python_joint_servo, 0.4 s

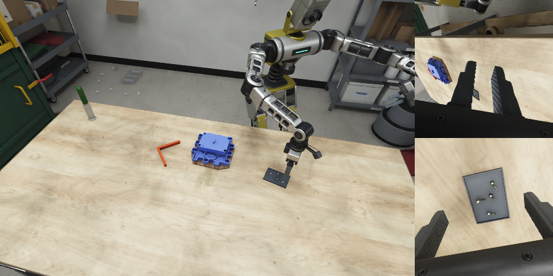R joints 89 39 -104 60 -83 78 -20, 564 -320 123, 0 0 -100, 63 -77 0, 95. L joints 85 40 -77 47 -58 113 133, 493 271 245, -41 -56 -72, 74 25 -62, 21. Torso joints 405. Base. Camera 1055 -922 983, -65 27 -71, 38 92 0
right.servo_j([1.559, 0.689, -1.808, 1.044, -1.454, 1.353, -0.342])
right.gripper.move(0.095)
left.servo_j([1.475, 0.701, -1.350, 0.820, -1.018, 1.970, 2.325])
left.gripper.move(0.021)
torso.move(0.405)
base.move(0.000, 0.000, 0.000)

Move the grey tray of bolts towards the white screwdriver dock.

right.servo_j([1.540, 0.707, -1.813, 1.062, -1.463, 1.329, -0.338])
